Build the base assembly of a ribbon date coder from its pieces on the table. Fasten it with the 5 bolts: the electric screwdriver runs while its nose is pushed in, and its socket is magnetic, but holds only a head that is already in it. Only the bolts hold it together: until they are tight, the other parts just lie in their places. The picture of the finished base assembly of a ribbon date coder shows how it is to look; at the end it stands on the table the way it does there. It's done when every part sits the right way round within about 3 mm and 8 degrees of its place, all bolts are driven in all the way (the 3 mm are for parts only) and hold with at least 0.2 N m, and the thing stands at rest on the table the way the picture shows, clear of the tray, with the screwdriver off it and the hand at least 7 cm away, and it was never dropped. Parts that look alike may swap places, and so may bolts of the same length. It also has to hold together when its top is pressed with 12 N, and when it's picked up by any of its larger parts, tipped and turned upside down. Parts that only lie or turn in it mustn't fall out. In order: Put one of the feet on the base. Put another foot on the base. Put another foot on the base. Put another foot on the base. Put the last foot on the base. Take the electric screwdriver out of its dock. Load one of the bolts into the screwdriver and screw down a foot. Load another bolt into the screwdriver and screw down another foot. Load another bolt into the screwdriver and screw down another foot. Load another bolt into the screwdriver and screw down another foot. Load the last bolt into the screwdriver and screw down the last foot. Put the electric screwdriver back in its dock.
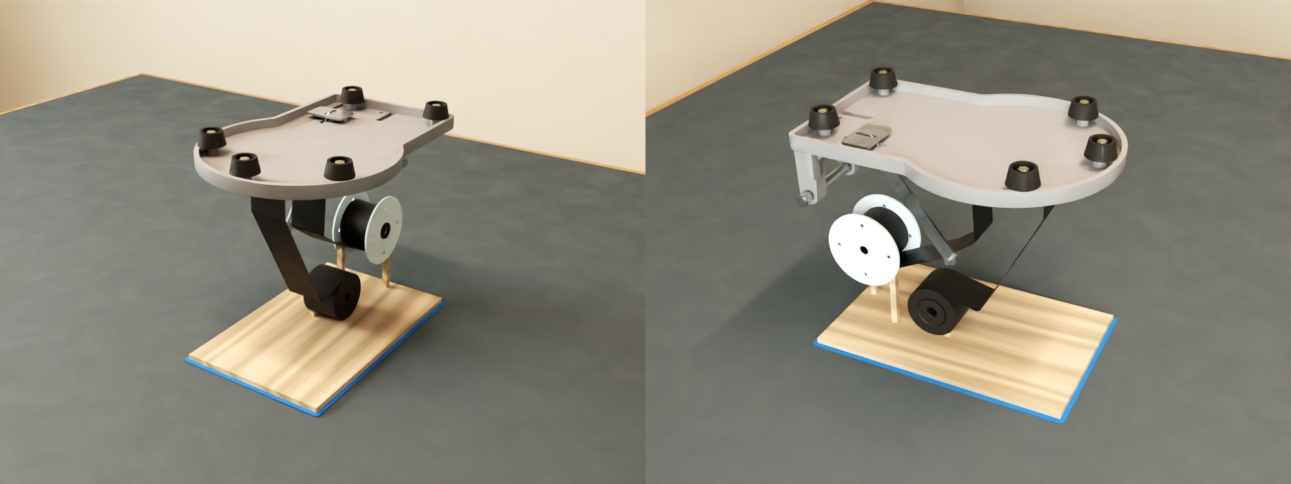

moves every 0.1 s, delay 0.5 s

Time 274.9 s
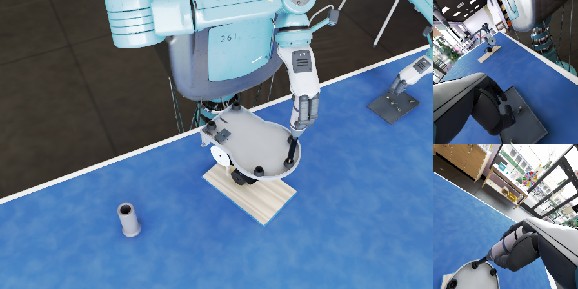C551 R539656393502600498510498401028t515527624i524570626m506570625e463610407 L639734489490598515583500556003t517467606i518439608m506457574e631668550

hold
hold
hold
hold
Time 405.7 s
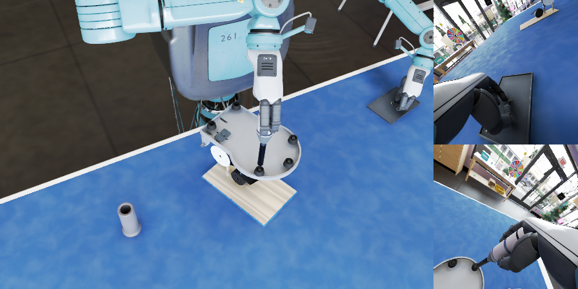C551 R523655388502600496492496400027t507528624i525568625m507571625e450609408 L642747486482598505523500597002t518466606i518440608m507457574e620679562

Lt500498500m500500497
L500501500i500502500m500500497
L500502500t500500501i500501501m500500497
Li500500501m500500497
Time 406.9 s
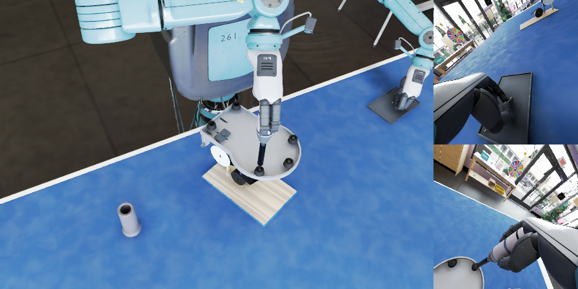C551 R523655388502600495492496400027t507528624i525568625m507571625e450609408 L642747486482598504523500597000t519461605i519446606m507456566e619679562

hold
hold
L500502501e488520497
Rm499491497 L500501501t500496499i500503499
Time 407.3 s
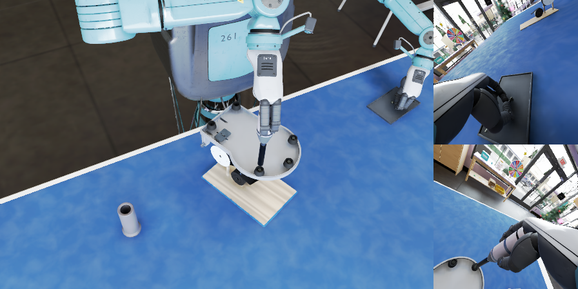C551 R523655388502600496492496400027t508528623i525568625m507571625e450609408 L642747486482598505523500597000t519460605i520446606m507455564e620679562

L500497500t500497499
L499493500
L500491501t500498499i500502499
L500492501
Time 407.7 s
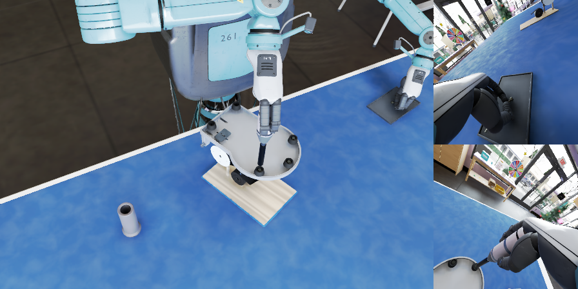C551 R523655388502600495492496400027t508528623i525568625m507571625e450609408 L642747486482598505523500597000t518460605i519446606m507455563e620679562

L500495500i500503499m500500501
hold
hold
Lt500497499
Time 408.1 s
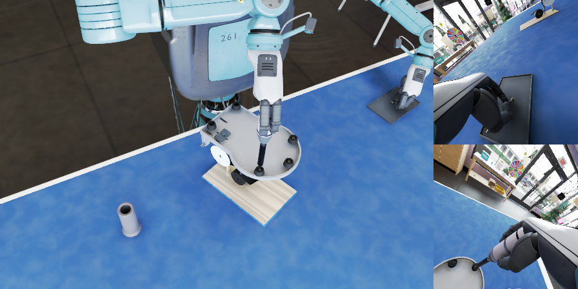C551 R523655388502600496492496400027t508528623i525568625m506571625e450609408 L641745486482598505523499597000t518460605i519446607m507455563e617683562

hold
hold
Rm500491497
Li501503498
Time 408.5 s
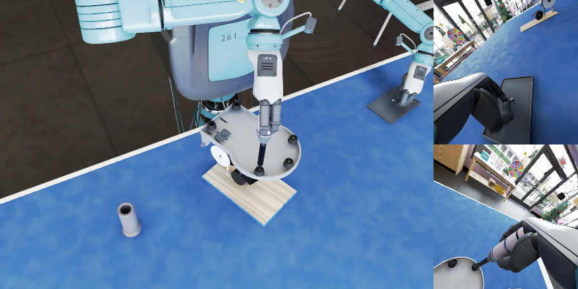C551 R523655388502600496492496400027t508528623i525568625m506571625e450609408 L641744486482598505523500597000t518460606i519446607m507455564e617682563

hold
hold
hold
hold
Rt503516496
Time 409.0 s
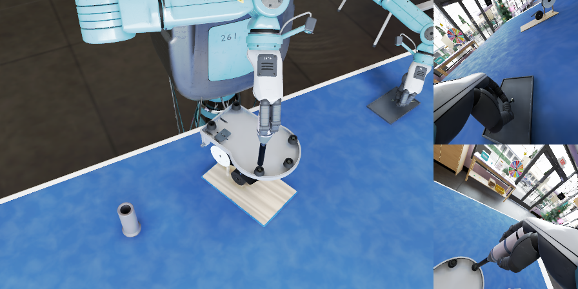C551 R523655388502600496492496400027t508528623i525568625m506571625e450609408 L641744486482598505523500597000t518460606i519446608m507455564e617682563

hold
hold
hold
hold
hold
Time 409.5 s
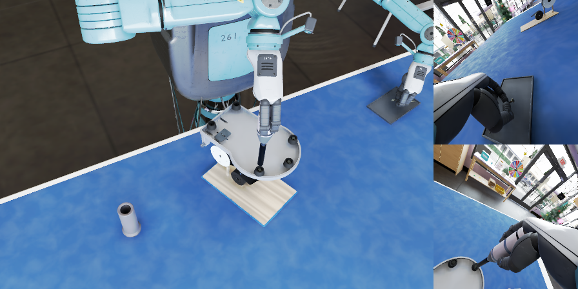C551 R523655388502600496492496400027t508527624i525568625m506571625e450609408 L641744486482598505523500597000t518460606i519446608m507455564e617682563

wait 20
Lt501495497i500505497m500500501
Lt502490494i502509494
Lt503485491i503513491
Rt502517495 Lt502485491i503514491m500500499
hold
Lm500500498
hold
Rt504516496
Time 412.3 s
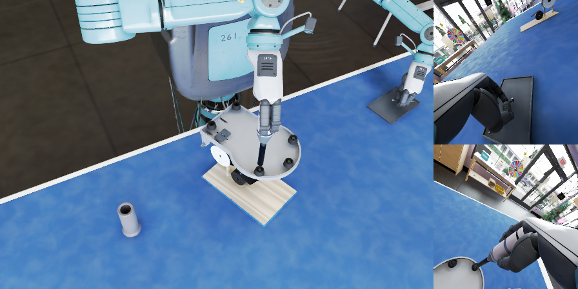C551 R523655388502600496492496400027t508527624i525568625m506571625e450609408 L641744486482598505523500597000t518460606i519446607m507455565e617682563

R502497502 L499499499500500501500
R507494506501501499500 L496494494500499504500
R516490511502503497500 L492490488500498507500i503514490
R527488518503505495500 L487489482500496511500
R536489524503505493500 L483489477500495515500
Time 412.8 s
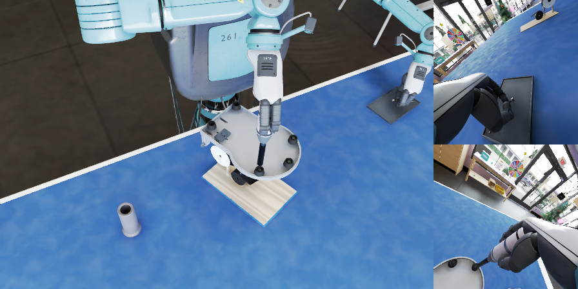C551 R523655388502600496492496400027t507528623i525568625m506571625e450609408 L641744486482598505523500597000t519460606i519446608m507455563e617682563

R540493528504506492500 L481489473500494517500
R540497529504507492500e537495510 L480490472500494518500
R540501529504507492500 L479491473500494518500
R540505528504506492500 L478492474500494518500
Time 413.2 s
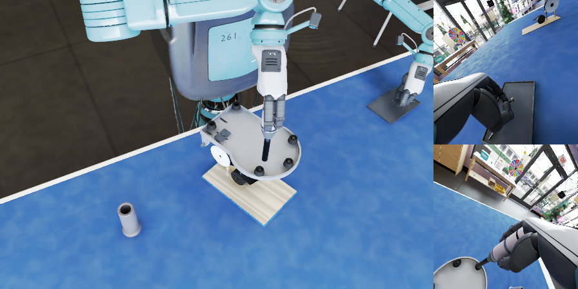C551 R526653390504600497490497401027t507528623i525568625m506571625e454608408 L639741484477597505522501598000t519460606i519446608m507455563e618682561

R539512526505506492500 L478493473500495518500
R536520523504506493500e532509509 L478494473500495518500
R532529521503505494500 L478494472500494518500
R526536518503504495500 L478494473500494518500
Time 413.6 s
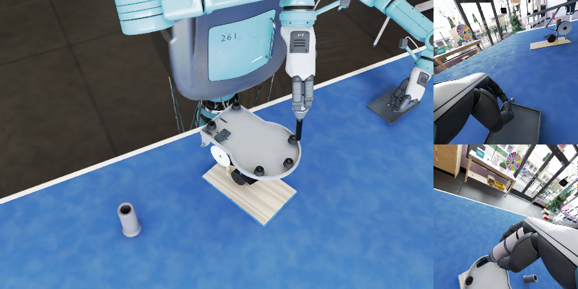C551 R543650401515599501481504402027t507528623i525568625m506571625e469605411 L631736473455589503513504599000t519460606i519446608m507455563e619686554

R518541514502503496500 L478495473500494517500
R510540508501502497500 L477495473500494517500
R505534504 L476495473500494518500
R502526501e505523494 L476496473500494518500
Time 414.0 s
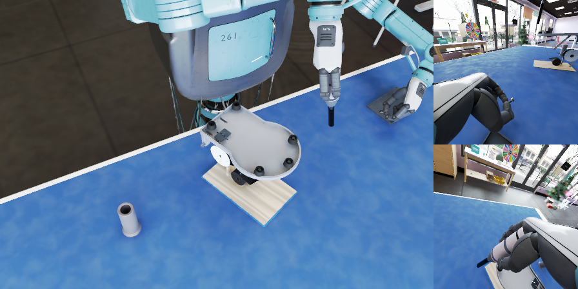C551 R560655412526597505473513404027t507528623i525568625m506571625e484608415 L620733461433574499504505600000t519460606i519446608m507455563e618691546

R502518501 L476495472500494517500e487515486
R502511500e503516497 L476494472500494517500
R501503501 L475493473499494517500e482511484
L474498474500494517500
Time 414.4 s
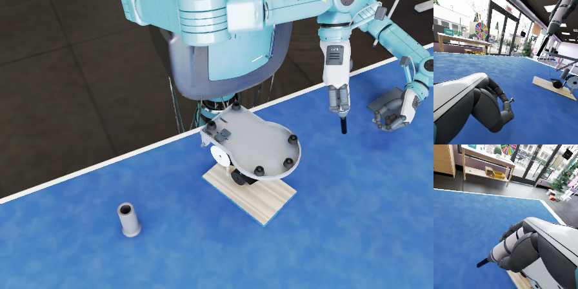C551 R569672418531595507469517406027t507528623i525568625m506571625e493617415 L610730450416555493494504600000t519460606i519446608m507455563e614698538

L476499475500494516500
L480496479500495512500
L482496486500497507500
L485495491500499504500
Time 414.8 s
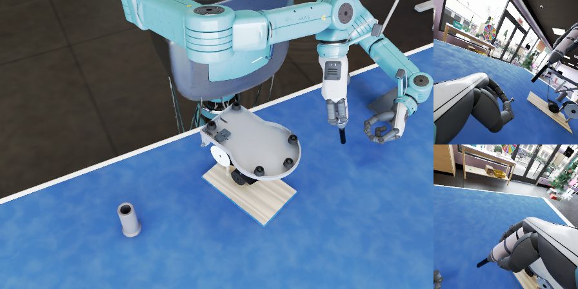C551 R570680418532595507470517406027t507528623i525568625m506571625e495624414 L599726437406531486485501599000t519460606i519447608m507455563e608703531

L487494495
L490493497
L494495499
R500499500
